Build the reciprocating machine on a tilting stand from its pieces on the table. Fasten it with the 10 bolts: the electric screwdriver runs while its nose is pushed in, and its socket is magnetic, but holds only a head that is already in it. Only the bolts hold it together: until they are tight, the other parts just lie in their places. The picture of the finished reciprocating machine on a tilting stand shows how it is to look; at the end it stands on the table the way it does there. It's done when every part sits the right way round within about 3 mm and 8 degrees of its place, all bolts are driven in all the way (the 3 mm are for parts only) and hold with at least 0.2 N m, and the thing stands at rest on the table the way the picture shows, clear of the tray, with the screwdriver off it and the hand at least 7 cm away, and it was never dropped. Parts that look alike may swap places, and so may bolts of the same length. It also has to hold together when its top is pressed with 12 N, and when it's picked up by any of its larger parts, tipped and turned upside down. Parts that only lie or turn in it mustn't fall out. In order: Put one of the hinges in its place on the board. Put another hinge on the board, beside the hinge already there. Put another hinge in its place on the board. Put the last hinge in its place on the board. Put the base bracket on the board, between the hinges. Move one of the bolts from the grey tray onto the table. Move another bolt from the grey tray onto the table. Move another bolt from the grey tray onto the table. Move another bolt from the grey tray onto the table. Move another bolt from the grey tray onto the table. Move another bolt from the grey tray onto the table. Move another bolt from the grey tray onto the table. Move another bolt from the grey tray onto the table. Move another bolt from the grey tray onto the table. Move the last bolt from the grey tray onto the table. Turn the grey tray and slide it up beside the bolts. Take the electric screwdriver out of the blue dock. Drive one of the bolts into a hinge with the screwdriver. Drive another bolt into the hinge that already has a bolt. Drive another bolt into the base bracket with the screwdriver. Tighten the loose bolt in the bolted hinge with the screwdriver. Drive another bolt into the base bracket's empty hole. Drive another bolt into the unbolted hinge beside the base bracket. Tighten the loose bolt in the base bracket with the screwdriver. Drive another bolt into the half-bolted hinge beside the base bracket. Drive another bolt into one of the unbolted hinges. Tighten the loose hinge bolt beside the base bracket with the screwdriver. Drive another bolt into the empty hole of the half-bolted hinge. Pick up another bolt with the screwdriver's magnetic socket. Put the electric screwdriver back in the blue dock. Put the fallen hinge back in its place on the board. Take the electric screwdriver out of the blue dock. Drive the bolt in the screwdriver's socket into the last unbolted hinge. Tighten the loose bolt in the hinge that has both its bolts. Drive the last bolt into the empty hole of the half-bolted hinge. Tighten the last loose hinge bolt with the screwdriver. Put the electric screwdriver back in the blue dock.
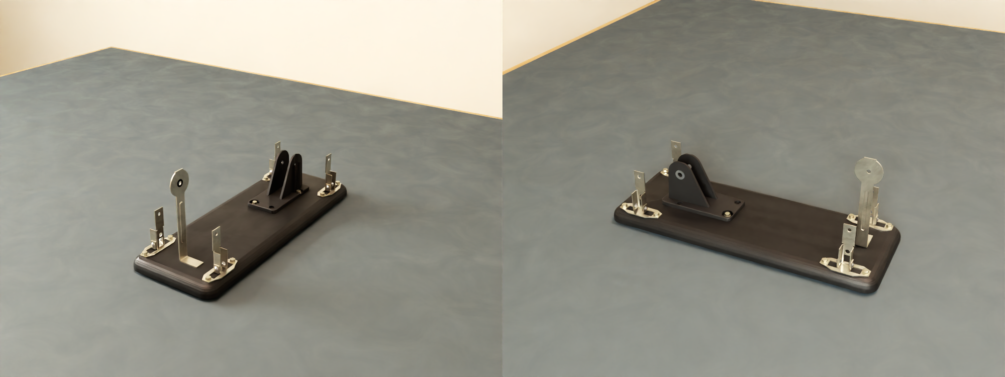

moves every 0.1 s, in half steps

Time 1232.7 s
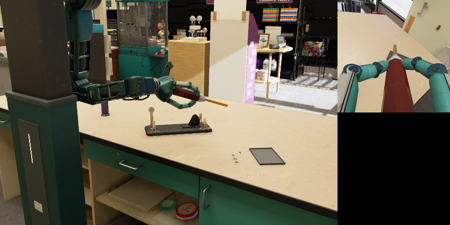C517 R523576559593534516508523403024t500482651i521512651m484509651e412569563

R493500472530520511500t502515492i466479475m527498486
R492512474528520510500t502515493i466479475m527498486
R493542478525518509500t502515493i466479475m527498486
R493572483519514507500t502515493m527498486
R496594492509508503500t502515493m527498486
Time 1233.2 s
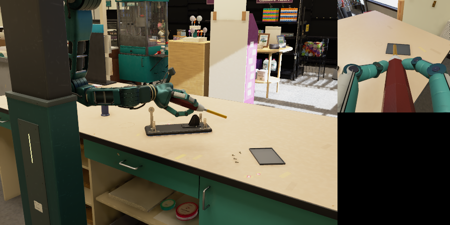C517 R521585553592539510490545411024t500482651i521512651m484509651e410568565

R499606497t502515493m527498486
R500608500500500500500t502515493m527498486
R500600500t502515493m527498486
R500586500t502515493m527498486
R500568500t502515493m527498486
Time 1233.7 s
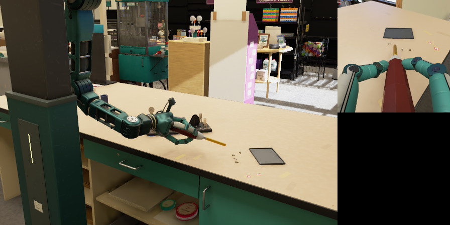C517 R521612552592539509489547412024t500482651i521512651m484509651e415569562

R506548502t502515493m527498486
R508530503t502514493m527498486
Rt502514493m527498486
R501502498t502514493m527498486
Rt502514493m527498486
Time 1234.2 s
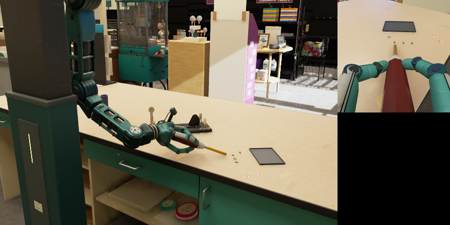C517 R523620552592539509489547412024t500482651i521512651m484509651e420570559

R500498500t502514493m527498486
Rt502514493m527498486
Rt502514493i465481475m527497486
Rt502514493i465481475m527497486
Rt502514493i465481475m527497486
Rt502514493i465481475m527497486
Rt502514493i465481475m527497486
Rt502514493i465481475m528497486
Rt502514493i465481475m528497486
Rt502514493i464481475m528497486
Rt502514493i464481475m528497485
Rt502514493i464481475m528497485
Rt502514493i464481475m528497485
Rt502514493i464482475m528497485
Rt502514493i464482475m528497485
Rt502514493i464482475m528497485
Rt502514493i464482475m528497485
Rt502514493i464482475m528497485
Rt502514493i464482475m528497485
Rt502514493i464482475m528497485
Rt502514493i464482475m528497485
Rt502514493i464482475m528497485
Rt502514493i464482475m528497485
Rt502514493i464482475m528497485
Rt502514493i464482475m528496485
Rt502514493i464483475m528496485
Rt502514493i464483475m528496485
Rt502514493i464483475m528496485
Rt502514493i464483475m528496485
Rt502514493i464483475m528496485
Rt502514493i464483475m528496485
Rt502513493i464483475m528496485
Rt502513493i463483475m528496485
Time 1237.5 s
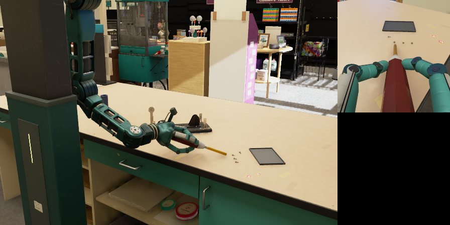C517 R523620552591539509489547412024t500482651i521512651m484509651e420570559

R502500501t502513493i463483475m528496485
R516500503t502513494i463483475m528496485
R530500504t502513494i463483475m528496485
R533500503t502513494i463483475m528496485
R528500504t502513494i463484475m528496485
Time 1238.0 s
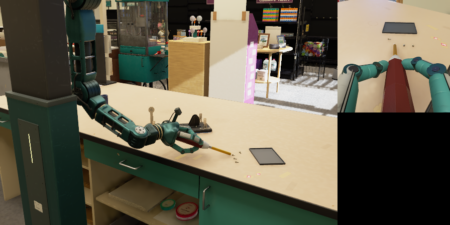C517 R528620553592539509489546412024t500482651i521512651m484509651e423570557

R522500504t502513494i463484475m528496485
R520498503t502513494i463484475m528496485
R521498501t502513494i463484475m528496485
R521498501t502513494i463484475m528496485
R521498501t502513494i463484475m528496485
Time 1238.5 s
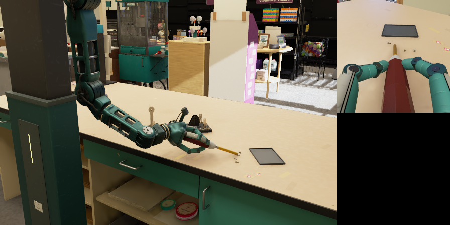C517 R534620554592539509489547412024t500482651i521512651m484509651e428570555

R521500501t502513494i463484475m528496485
R521498501t502513494i463484475m528496484
R521498501t502513494i463484475m528496484
R520498503t502513494i463484475m528496484
R521498501t502513494i463484475m528496485
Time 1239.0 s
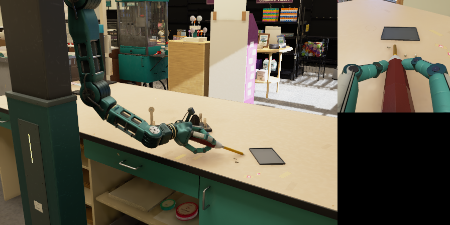C517 R540620554592539509489547412024t500482651i521512651m484509651e433570553

R520500503t502513494i463484475m528496485
R520498503t502513494i463484475m528496485
R520498503t502513494i463484475m528495485
R519498500t502513494i463485475m528495484
Rt502513494i463485475m528495484
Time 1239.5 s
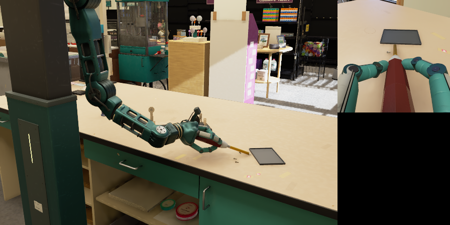C517 R546620555592539509489547412024t500482651i521512651m484509651e438569551

R500500500t502513494i463485475m528495484
R488500498t502513494i463485475m528495484
R477500498t502513494i462485475m528495484
R473500499t502513494i462485475m528495484
R475502500t502513494i462485475m528495484
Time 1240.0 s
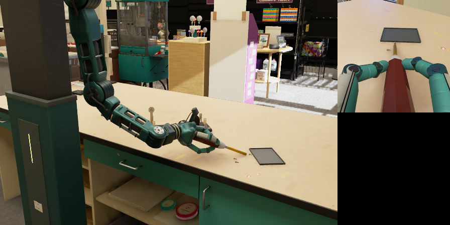C517 R542621555591540509489547412024t500482651i521512651m484509651e435570552

R485502499t502513494i462485475m529495484
R496504501t502513494i462485475m529495484
R504502499t502513494i462485475m529495484
R506500500t502513494i462485475m529495484
R506500500t502513494i462485475m529495484
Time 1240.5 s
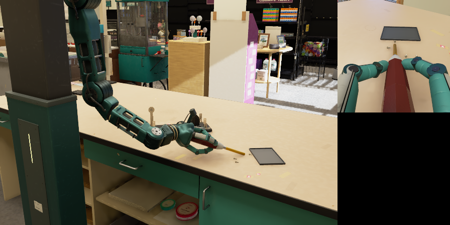C517 R541622554592539509489547412024t500482651i521512651m484509651e435570552

R506500502t502513494i462485475m529495484
Rt502513494i462485475m529495484
Rt502513494i462485475m529495484
Rt502513494i462486475m529495484
Rt502513494i462486475m529495484
Rt502513494i462486475m529495484
Rt502513494i462486475m529495484
Rt502513494i462486475m529495484
Rt502513494i462486475m529495484
Rt502513494i462486475m529495484
Rt502513494i462486475m529495484
Rt502513494i462486475m529495484
Rt502513494i462486475m529495484
Rt502513494i462486475m529495483
Rt502512494i462486475m529495483
Rt502512494i462486475m529495483
Rt502512494i462486475m529495483
Rt502513494i462486475m529495483
Rt502512494i462486475m529495483
Rt502512494i462486475m529494483
Rt502512494i462486475m529494483
Rt502512494i462486475m529494483
Rt502512494i462487475m529494483
Rt502512494i462487475m529494483
Rt502512494i462487475m529494483
Rt502512494i462487475m529494483
Rt502512494i462487475m529494483
Rt502512494i462487475m529494483
Rt502512494i462487475m529494483
Rt502512494i462487475m529494483
Rt502512494i462487475m529494483
Rt502512494i462487475m529494483
Rt502512494i462487475m529494483
Rt502512494i462487475m529494483
Rt502512494i462487475m529494483
Rt502512494i462487475m529494483
R500498500t502512494i462487475m529494483
R504496499t502512494i462487475m529494483
R509496499t502512495i462487476m529494483
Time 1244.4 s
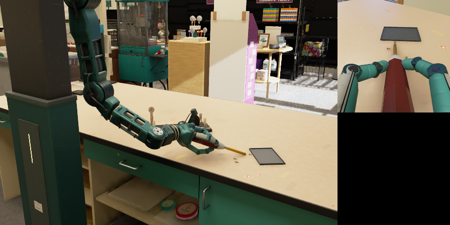C517 R542621555592539509489547412024t500482651i521512651m484509651e436570552

R511498498t502512495i462487476m529494483
R513498500t502512495i462487476m529494483
R510498501t502512494i462487476m529494483
R508500501t502512494i462487476m529494483
R506500500t502512494i462487476m529494483
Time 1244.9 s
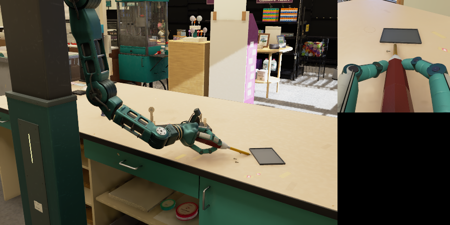C517 R545622555591539509489547412024t500482651i521512651m484509651e439569551

R506498500t502512494i462488476m529494483
R506498500t502512494i462488476m529494483
R506498500t502512494i462488476m529494483
Rt502512494i462488476m529494483
Rt502512494i462488476m529494483
R498498499t502512494i462488476m529494483
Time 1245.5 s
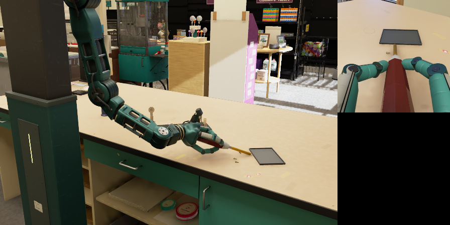C517 R547621555592539509489547412024t500482651i521512651m484509651e440569551

R496496501t502512494i462488476m530494483
R489494500t502512494i462488476m530494483
R484492498t502512494i462488476m530494483
R482494498t502512495i462488476m530494483
R484496498t502512495i462488476m530494483
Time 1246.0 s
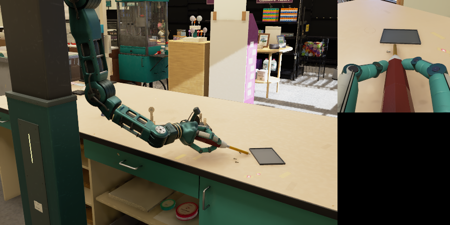C517 R544620555591539509489547412024t500482651i521512651m484509651e437570552

R487498500t502512494i462488476m530494483
R492498499t502512494i462488476m530494483
Rt502512494i462488476m530494483
Rt502512494i462488476m530494483
Rt502512494i462488476m530494483
Rt502512494i462488476m530494483
Rt502512494i462488476m530494483
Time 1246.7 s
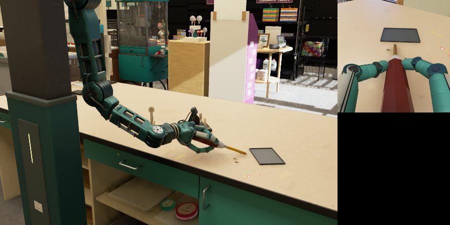C517 R542620554591539509489547412024t500482651i521512651m484509651e435570552

Rt502512494i462488476m530494482
Rt502512494i462488476m530494482
Rt502512494i462488476m530494482
Rt502512494i462488476m530494483
Rt502512494i461488476m530494483
Rt502512494i461488476m530494482
Rt502512494i461488476m530494482
Rt502512494i461488476m530494482
Rt502512494i461488476m530494482
Rt502512494i461488476m530493482
Rt502512494i461489476m530493482
Rt502512494i461489476m530493482
Rt502512494i461489476m530493482
Rt502512494i461489476m530493482
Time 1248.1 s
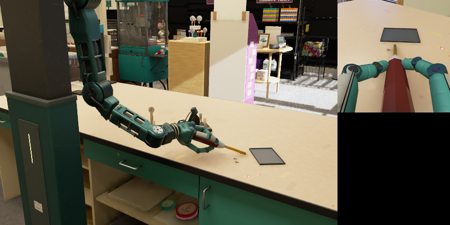C517 R542620554591539509489547412024t500481651i521512651m485509651e435570552

Rt502512494i461489476m530493482
Rt502512494i461489476m530493482
Rt502512494i461489476m530493482
Rt502512494i461489476m530493482
Rt502512494i461489476m530493482
Rt502512494i461489476m530493482
Rt502512494i461489476m530493482
Rt502512494i461489476m530493482
Rt502512494i461489476m530493482
Rt502512494i461489476m530493482
Rt502512494i461489476m530493482
Rt502512494i461489476m530493482
Rt502512494i461489476m530493482
Rt502512494i461489476m530493482
Rt502512494i461489476m530493482
Rt502512494i461489476m530493482
R497492503500498500500t502512494i461489476m530493482
R493478508501492503500t502512494i461489476m530493482
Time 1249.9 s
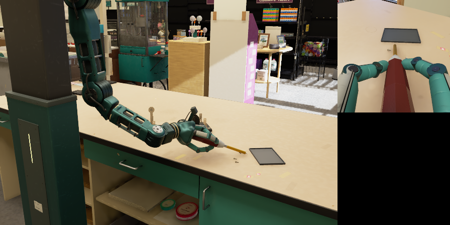C517 R542619555591540510490547412024t500481651i521512651m484509651e435570552

R486470516502484507500t502512494i461489476m530493482
R479470524504476512500t502512494i461489476m530493482
R472472532505470517500t502512494i461489476m530493482
R471474534504466518500t502512494i461489476m530493482
R470474536502466520500t502512494i461489476m530493482
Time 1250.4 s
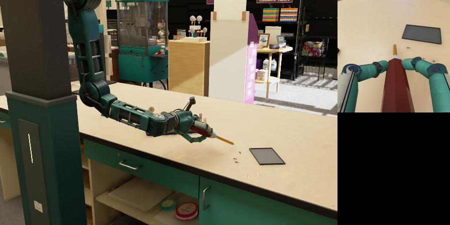C517 R535612563579551534505549413024t500481651i521512651m485509651e432570553

R468472535498468523500t502512494i461489476m530493482
R467472539496468524500t502512494i461489476m530493482
R466470541493470525500t502512494i461489476m530493482
R466470543491472526500t502512494i461489476m530493482
R465468545488476528500t502512494i461489476m530493482
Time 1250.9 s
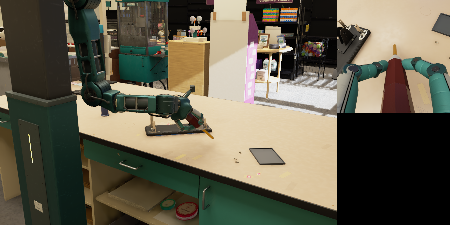C517 R525606575554569548518546413024t500481651i521512651m485509651e434570553

R467466546486478529500t502512494i461489476m530493482
R466464549484480528500t502512494i461489476m530493482
R462464552481484529500t502512494i461489476m530493482
R460464554477490528500t502512494i461489476m530493482
R457464555475496527500t502513494i461489476m530493482
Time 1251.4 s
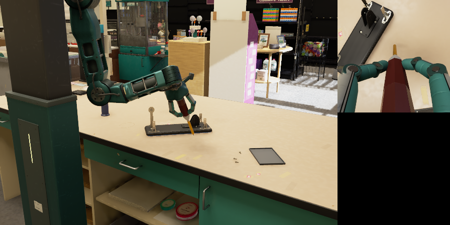C517 R514597588526588539519534408024t500481651i521512651m485509651e438569554

R454462558474500527500t502513494i461489476m530493482
R453460560474506527500t502513494i461489476m530493482
R453460562473512522500t502513494i461489476m530493482
R452462564474518520500t502513494i461489476m529493482
R452462564476522519500t502513494i461489476m529493482
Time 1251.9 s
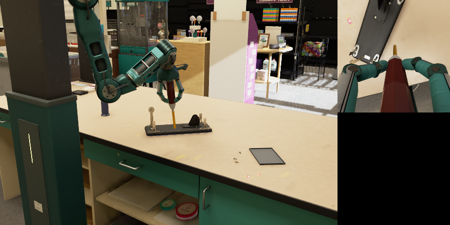C517 R501588604508599512504512401024t500481651i521512651m485509651e443568560

R453462562481528517500t502513494i461489477m529493483
R454464558485532514500t502513494i461489477m529493483
R456474552488534511500t502513494i461489477m529493483
R460492547490532509500t502513494i461489476m529494483
R470514536494524506500t502513494i461489476m529494483
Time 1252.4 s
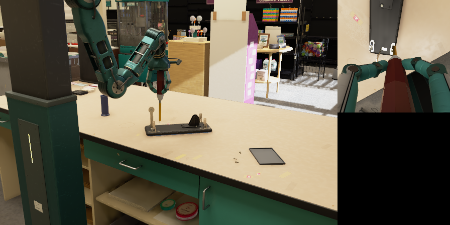C517 R489583618499600498475498403024t500481651i521512651m485509651e446567570

R485536518497512503500t502513494i461489476m529494483
R495540502t502513494i461489476m529494483
R499522497t502513494i461489476m529494483
Rt502513494i461489476m529494483
Rt502513494i461489476m529494483
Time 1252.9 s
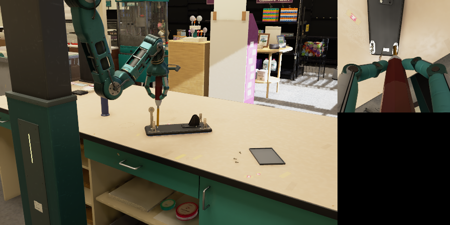C517 R488589619498600497472497404024t500481651i521512651m485509651e442568568

Rt502513494i461489476m529494483
Rt502513494i461489476m529494483
R500498500t502513494i461489476m529494483
Rt502513494i461489476m529494483
Rt502513494i461489476m529494483
Rt502513493i461489476m529494483
Rt502513493i461489476m529494483
Rt502513494i461489476m529494483
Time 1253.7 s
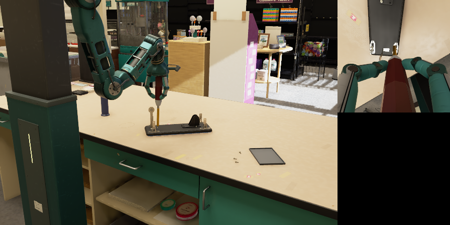C517 R488589619498600497473497404024t500481651i521512651m485509651e442568568

Rt502513494i461489476m529494483
Rt502513494i461489476m529494483
Rt502513494i461489476m529494484
Rt502513494i461489476m529494484
Rt502513494i461489476m529494484
Rt502513494i461489476m529494484
Rt502513494i461489476m529494484
Rt502513494i461489476m529494484
Rt502513494i461489476m529494484
Rt502513494i461489476m529494484
Rt502513494i461489476m529494484
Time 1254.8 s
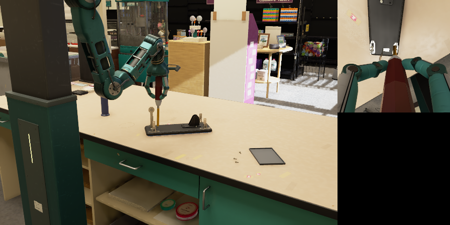C517 R488589619498600497473497404024t500481651i521512651m485509651e442568568

Rt502513494i461489476m529494484
Rt502513494i461489476m529494484
Rt502513494i461489476m529494484
Rt502513494i461489476m529494484
Rt502513494i461489476m529494484
Rt502513494i461489476m529494484
Rt502513494i461489476m529494484
Rt502513494i461489476m529494484
Rt502513494i461489476m529494484
Rt502513494i461489476m529494484
Rt502513494i461489476m529494484
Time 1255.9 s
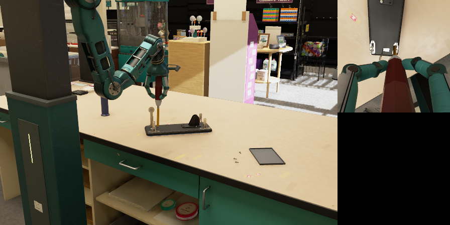C517 R488589619498600497473497404024t500481651i521512651m485509651e442568568

Rt502513494i461489476m529494484
Rt502513494i461489476m529494484
Rt502513494i461489476m528494484
Rt502513494i461489476m528494484
Rt502513494i461489476m528494484
Rt502513494i461489476m528494484
Rt502513494i461489476m528494484
Rt502514494i461489476m528494484
Rt502514494i461489476m528494484
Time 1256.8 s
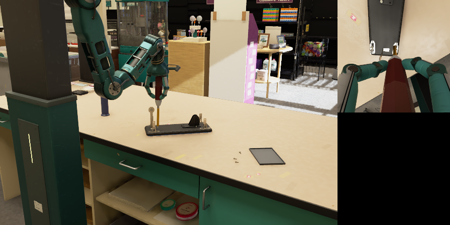C517 R488589619498600497473497404024t500481651i521512651m485509651e442568568

Rt502514494i461489476m528494484
Rt502514493i461489476m528494484
Rt502514493i461489476m528494484
Rt502514493i461489476m528494484
Rt502514493i461489476m528494484
Rt502514493i461489476m528494484
Rt502514493i461489476m528494484
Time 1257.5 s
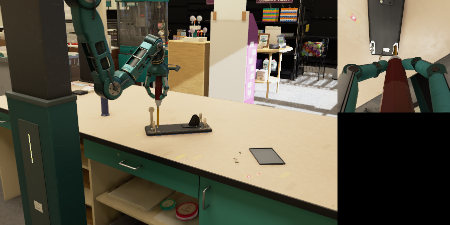C517 R488589619498600497473497404024t500481651i521512651m485509651e442568568

Rt502514493i461489476m528494484
Rt502514493i461489476m528494484
Rt502514493i461489476m528494484
Rt502514493i461489476m528494484
Rt502514493i461489476m528494484
Rt502514493i461489476m528494484
Rt502514493i461489476m528494484
Rt502514493i461489476m528494484
Rt502514493i461489476m528494484
Rt502514493i461489476m528494484
Rt502514493i461489476m528494484
Rt502514493i461489476m528494484
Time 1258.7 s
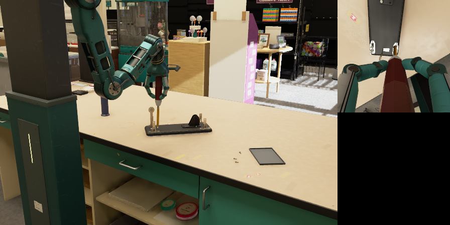C517 R488589619498600497473497404024t500481651i521512651m485509651e442568568

Rt502514493i461489476m528494484
Rt502514493i461489476m528494484
R499498496501500498500t502514493i461489476m528494484
R498502487504500495500t502514493i461489476m528494484
R496508482506500494500t502514493i461489476m528494484
R496512486t502514493i461489476m528494484
